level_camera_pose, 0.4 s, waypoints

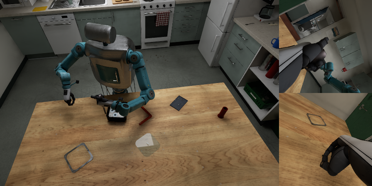R -568 1028 818, 19 98 -1, -20 3 -98, 0, tips 18 41 106, 19 53 107, 7 45 63. L -306 807 740, -48 -33 81, 87 -7 49, 0, tips 66 -95 79, 21 -31 70, 5 -32 60. Base. Camera 1902, -2 75 67, 100 3 0
R358757454519598499480503402000t500500500i500500500m500500500 L423702435452467581587493549000t500500500i500500500m500500500 B500500500

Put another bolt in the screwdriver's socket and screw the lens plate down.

Rt503515491i504484488m500500501 L424702435452468581587493549000t499500501i501499496m501498498 B509478490
